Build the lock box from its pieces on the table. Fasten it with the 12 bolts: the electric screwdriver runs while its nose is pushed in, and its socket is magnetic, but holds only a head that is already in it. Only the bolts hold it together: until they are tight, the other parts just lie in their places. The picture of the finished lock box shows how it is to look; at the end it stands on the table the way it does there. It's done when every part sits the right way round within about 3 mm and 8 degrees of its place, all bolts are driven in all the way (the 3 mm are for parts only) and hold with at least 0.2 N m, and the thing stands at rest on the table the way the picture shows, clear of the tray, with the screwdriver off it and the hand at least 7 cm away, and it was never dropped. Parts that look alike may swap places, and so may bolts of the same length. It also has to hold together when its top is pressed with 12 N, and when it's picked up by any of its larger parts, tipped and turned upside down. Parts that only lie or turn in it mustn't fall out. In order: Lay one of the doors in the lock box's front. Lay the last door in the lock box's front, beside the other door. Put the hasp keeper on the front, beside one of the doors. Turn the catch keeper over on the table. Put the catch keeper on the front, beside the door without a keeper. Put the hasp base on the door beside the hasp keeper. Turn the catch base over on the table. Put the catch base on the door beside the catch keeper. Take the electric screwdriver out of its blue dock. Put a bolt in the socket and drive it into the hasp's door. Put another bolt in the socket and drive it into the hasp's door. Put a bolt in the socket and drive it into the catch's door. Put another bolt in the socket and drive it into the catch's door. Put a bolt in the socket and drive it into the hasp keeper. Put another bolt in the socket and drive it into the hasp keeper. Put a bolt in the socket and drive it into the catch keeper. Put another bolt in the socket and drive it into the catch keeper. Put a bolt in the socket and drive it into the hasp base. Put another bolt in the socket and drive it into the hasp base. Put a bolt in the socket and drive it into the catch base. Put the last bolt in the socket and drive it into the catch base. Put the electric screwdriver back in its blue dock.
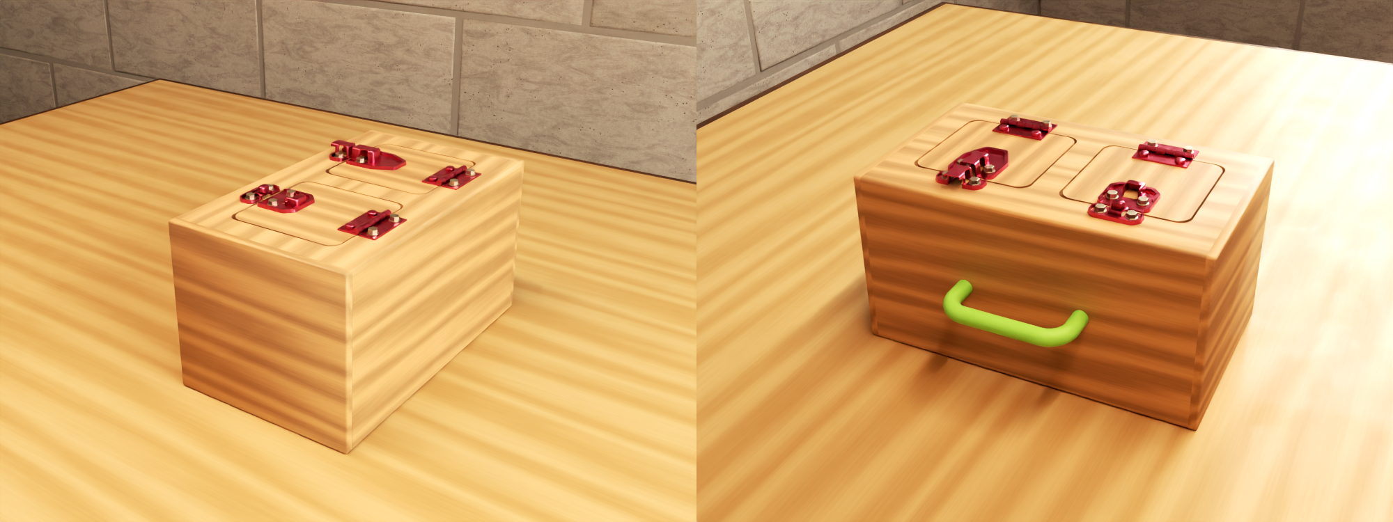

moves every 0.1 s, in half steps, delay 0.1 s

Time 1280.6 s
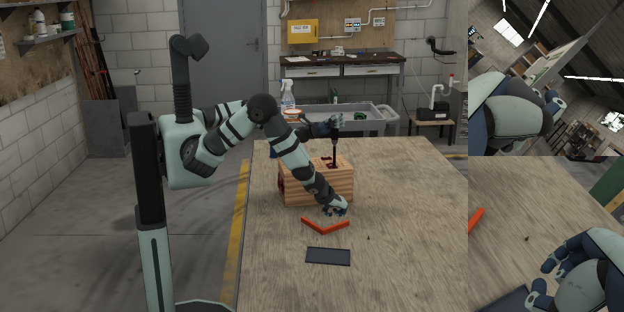C520 R573685602493596528597500524003t514529591i515551592m505536562r492534555e514582578 L599629698536470411413524457000t533447586i516470564m505472561r492474555e504626747

L497500505
L497496503
L497490503
L495482504
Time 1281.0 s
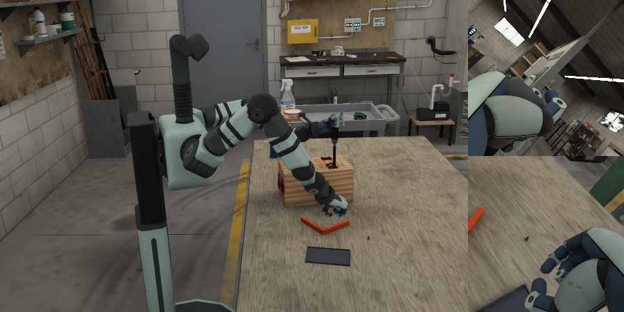C520 R573685602493596528597500524003t514529591i515551592m505536562r492534555e514582578 L599629698536470412413523457000t533447586i516470564m505472561r492474555e504625747

L494468502
L494452500
L494448500
L496446501
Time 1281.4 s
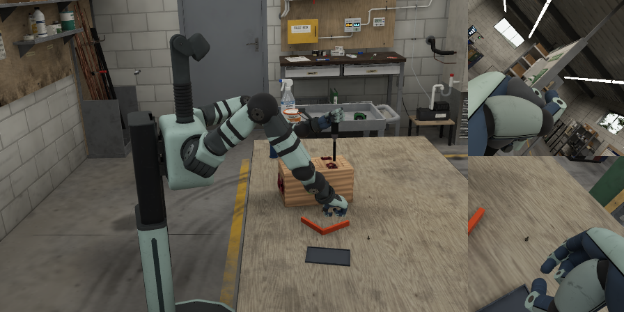C520 R573685602493596528597500524003t514529591i515551592m505536562r492534555e514582578 L599622698536469412413523457000t533447586i516470564m505472561r492474555e503622748

L499448503
L498456501m500490485
L496466501
L496478499
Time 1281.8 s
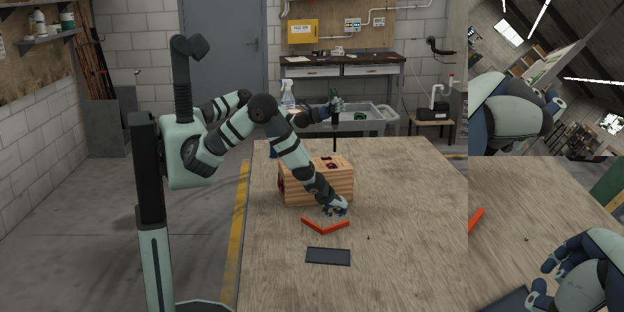C520 R573685602493596528597500524003t514529591i515551592m505536562r492534555e514582578 L599612698536469412413523457000t533447586i516470564m504472561r492474555e501614749

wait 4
L496496501
hold
hold
hold
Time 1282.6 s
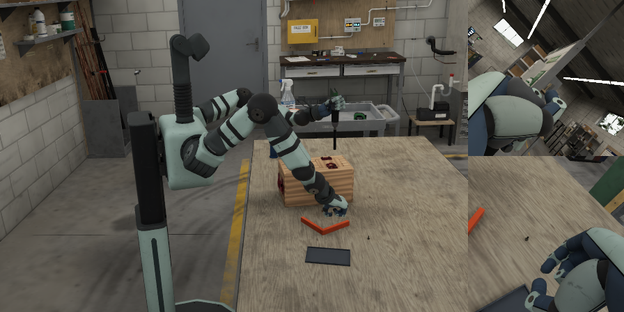C520 R573685602493596528597500524003t514529591i515551592m505536562r492534555e514582578 L599611698536469412413523457000t533447586i516470564m504472561r492474555e501613749

hold
Lm501490484 B500501501
B503508507
B508522519
Li501494478 B513537533
B515548542
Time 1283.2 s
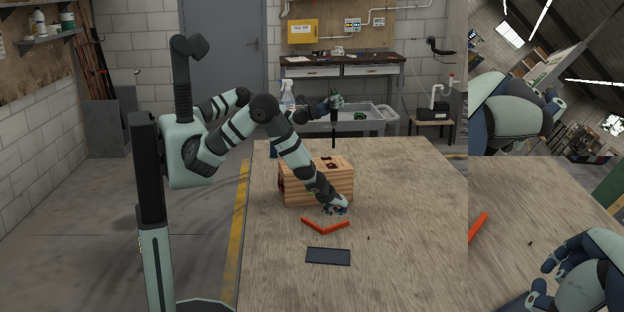C520 R575685608492595529596500526003t514529591i515551592m505536562r492534555e516582584 L598610704538470412414523455000t533447586i516470564m505472561r492474555e499613755

B517553547
B517551545
B515545540
B510533529
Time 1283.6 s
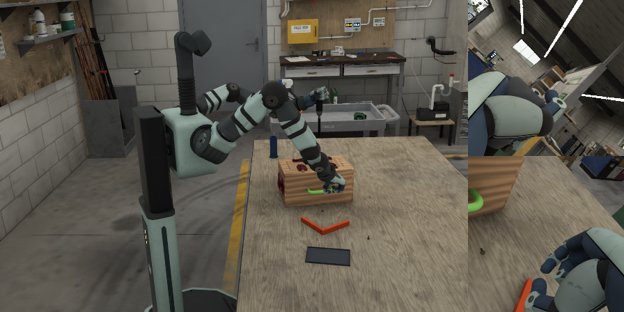C520 R581684657488596526592500540003t514529591i515551592m505536562r492534555e527582625 L590611757550468419422522442000t533447586i517470564m505472561r492474555e483613791

B505517516
hold
hold
hold
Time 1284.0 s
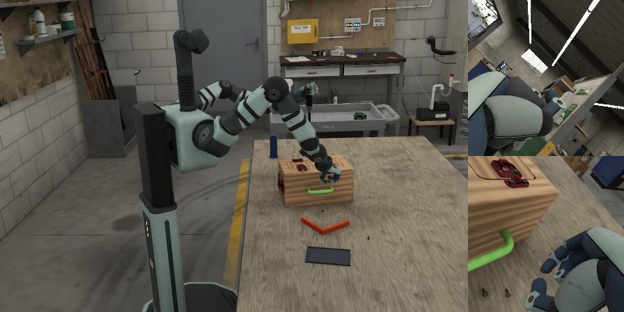C520 R581684670487596526590500544003t514529591i515551592m505536562r492534555e528582632 L585611769553469421424523439000t533447586i517470564m505472561r492474555e479613797

Lm500490484
hold
hold
hold
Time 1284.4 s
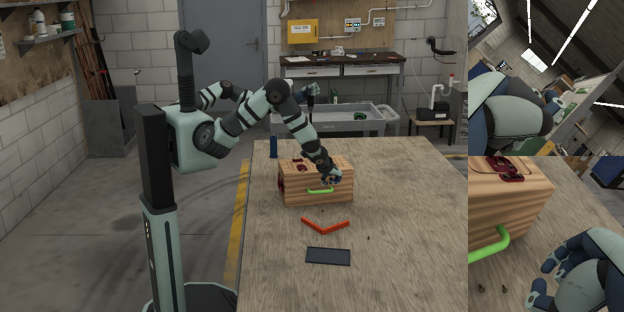C520 R581685669487596526590500544003t514529591i515551592m505536562r492534555e528582632 L586611768553469421424523439000t533447586i517470564m504472561r492474555e479613796

R497498497
hold
hold
Li500493478
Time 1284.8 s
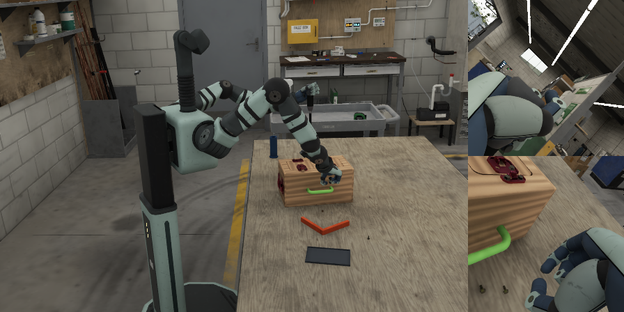C520 R581685668487596526590500544003t514529591i515551592m505536562r492534555e528582632 L586611767553469421424523439000t533447586i517470564m504472561r492474555e479613796

R496500501 L496500501
R497510499e503516503 L496510499
R497526499e503532503 L496526499
R498542501e503546501 L497540499e504548499
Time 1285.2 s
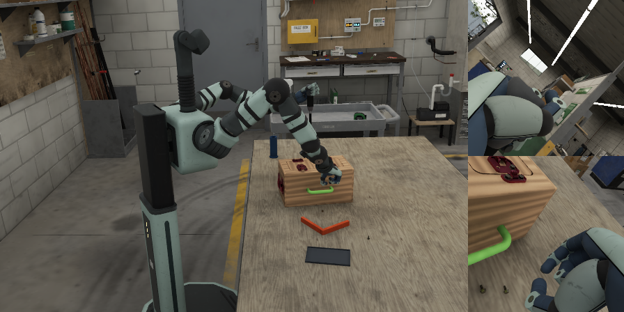C520 R581687668487596526590500544003t514529591i515551592m505536562r492534555e528585632 L586613768553469421424523439000t533447586i516470564m504472561r492474555e479616796

R498550501e503556501 L498550501e504558499
R498558501e501564502 L496558501e503564497
R497558499e499566503 L496558499m501490484e501564497
R496556499e495564504 L496552499e501562496
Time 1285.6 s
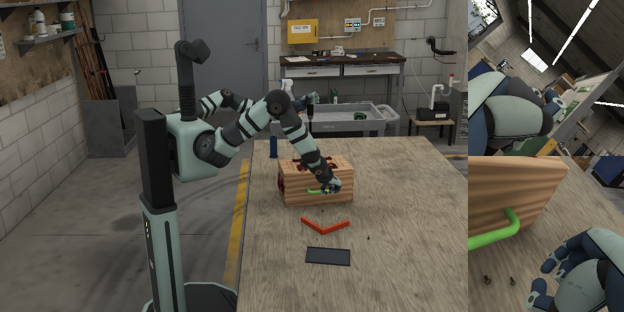C520 R581697668487596526590500544003t514529591i515551592m505536562r492534555e529593631 L586623768553469421424523439000t533447586i516470564m504472561r492474555e480625797

R496546499e492556507 L496544499e501552496
R498532501e490544508 L496530499
R498516501e491528505 L496516499
Le502508493
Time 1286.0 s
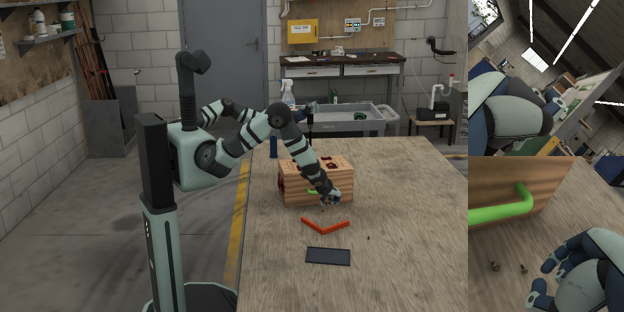C520 R581707668487596526590500544003t514529591i515551592m505536562r492534555e529603631 L586633768553469421424523439000t533447586i516470564m505472561r492474555e479636797

hold
hold
hold
hold
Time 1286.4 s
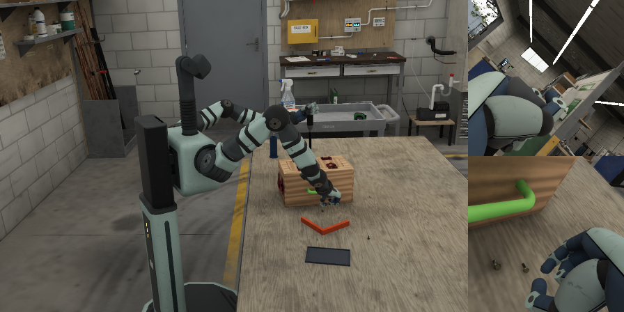C520 R581708668487596526590500544003t514529591i515551592m505536562r492534555e528605632 L586634768553469421424523439000t533447586i516470564m505472561r492474555e479636796

hold
L496496499
hold
hold
hold
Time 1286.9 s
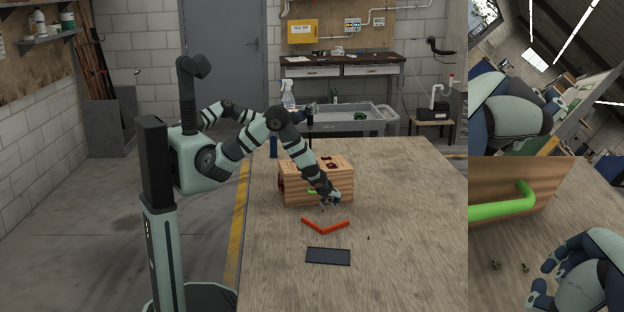C520 R581708668487596526590500544003t514529591i515551592m505536562r492534555e528605632 L586634768553469421424523439000t533447586i516470564m504472561r492474555e479636796

Li501494478
hold
hold
hold
hold
hold
hold
hold
hold
hold
hold
hold
hold
hold
hold
Lm500490484
hold
hold
Li500493478
hold
Lr501489487
hold
hold
Lm501490484
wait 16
Li501494478
hold
Lr501489486
hold
hold
hold
Rt500497504i499504505
Rt501489510i498516512
Rt500474514i497529512
Rt498469509i498530506
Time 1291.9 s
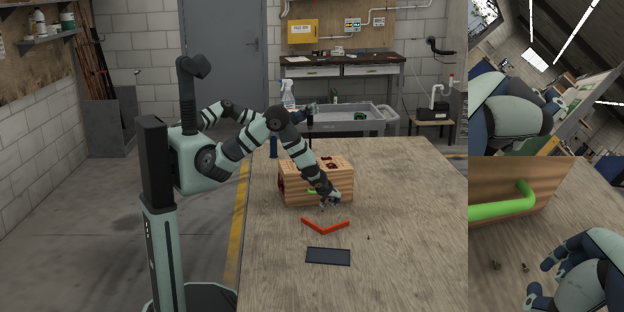C520 R581708668487596526590500544022t515518601i513567604m505537562r492534555e528605632 L586634768553469421424523439000t533447586i517470564m505472561r492474555e479636796

Rt499473503i500522500
Rt499484499
hold
Rt499497499
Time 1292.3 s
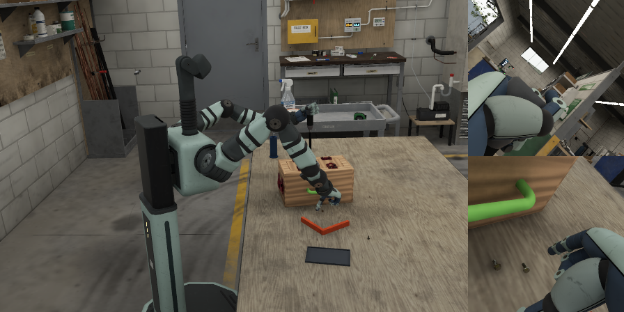C520 R581708668487596526590500544060t513490603i513589604m505537562r492534555e528605632 L586634768553469421424523439000t533447586i517470564m505472561r492474555e479636796

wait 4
Li500493478
hold
hold
Lm500490484
hold
R497496499500498500500
R497492497497494499500t500506501i500494501
R497490491494486496500t500510501i500491501
R496490487492474494500t500512501i500489501
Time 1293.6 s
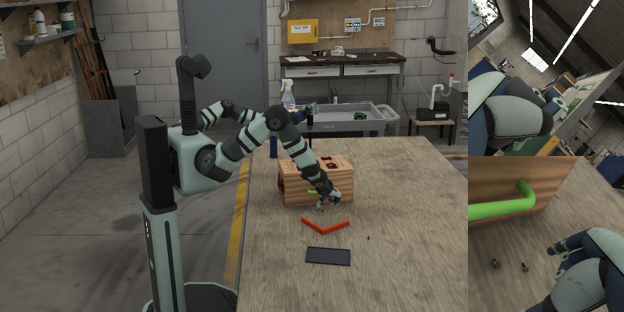C520 R581707668487596524588500547056t513492604i513585605m505537562r492534555e528605632 L586634768553469421424523439000t533447586i516470564m504472561r492474555e479636796

R498492482489460491500t500512500i500489500
R498494475485450486500t500511500i500489500
R496498474484442482500t500511500i500489500
R495498472484440482500t500512500i500489500
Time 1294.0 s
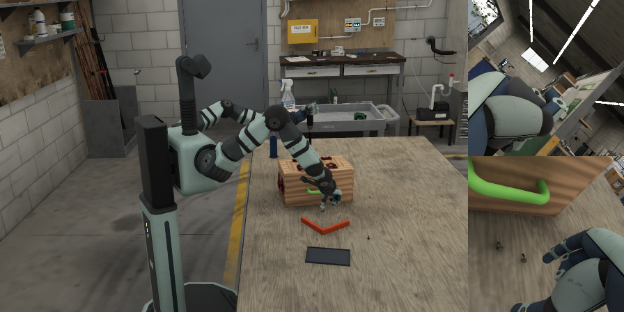C520 R581706662490599509565499576032t513508604i513569605m505537562r492534555e528605632 L586634768553469421424523439000t533447586i516470564m504472561r492474555e479636796

R494498470487440479500t500511500i500489500
R492498471489438479500t500509500i500489500
R494498475492438477500t500509500i500490500
R496498480494440477500t500508500i500495500
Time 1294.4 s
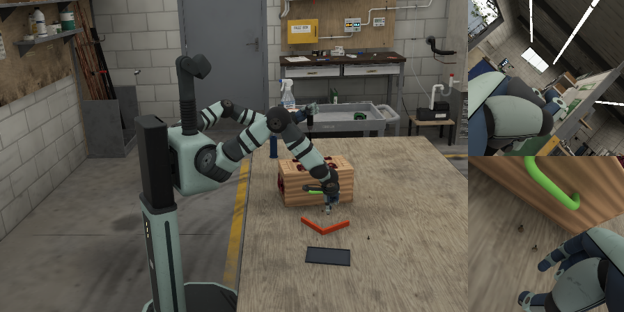C520 R580706657502600499531500595016t513519604i513558605m505537562r492534555e529606632 L586634768553469421424523439000t533447586i516470564m504472561r492474555e479636796

R497500492498440475500t500503500i500496500
R497500505500438475500t500501500i500499500
R499500517502438476500t500503499i500495499m500500499r500500499
R500500525505440477500t500505499i501494499m500500497r500500497
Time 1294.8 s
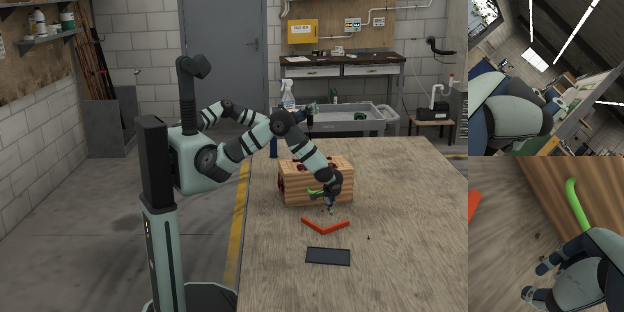C520 R581706656520598503486500599009t513524604i513553605m505537562r492534555e532609632 L586634768553469421424523439000t533447586i516470564m504472561r492474555e479636796

R503500528506438481500i501494499 Lm501490483
R506498530506438485500t500503499m500500497
R506498530506436492500t500498501i499504501m500500502r500500503 Li501494478
R506498532503436497500m500500502
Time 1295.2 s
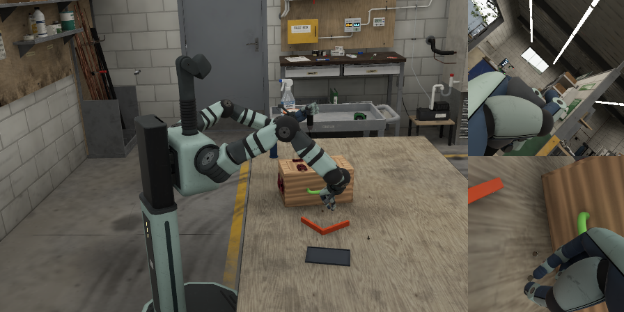C520 R583706663527594519443500582000t513529603i514547604m505537559r492534552e537616634 L586634768553469421424523439000t533447586i516470564m505472561r492474555e479636796

R506500532502438499500i499505501
R506502532500442500500m500500502
R506506525500452500500
R503508520500466500500 Lm501490484
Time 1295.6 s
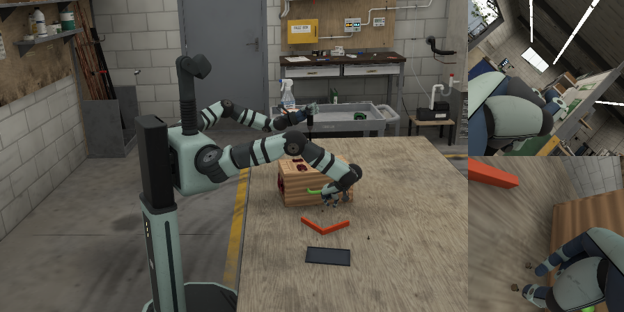C520 R585707670515594530411499546006t513526605i513552606m505536562r492534556e544632635 L586634768553469421424523439000t533447586i517470564m505472561r492474555e479636796

R500508513500480500500
R497506509499490498500
R495504504
hold
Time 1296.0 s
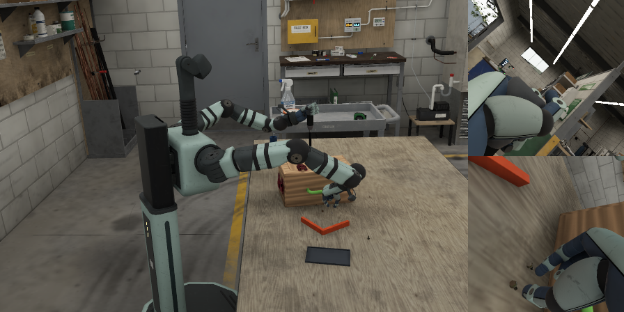C520 R585709672512594532407500537007t513526605i513553606m505536563r492534556e545637636 L586634768553469421424523439000t533447586i517470564m505472561r492474555e479636796

hold
hold
hold
hold
Lm500490484
hold
hold
hold
Li500493478
hold
hold
hold
hold
hold
hold
hold
hold
hold
hold
Lm501490484
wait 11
Li501494478
hold
hold
hold
hold
hold
hold
hold
Lr501489487
hold
hold
hold
hold
hold
hold
hold
hold
hold
R496502501 Li500493478
R497506503500502500500
R498512507
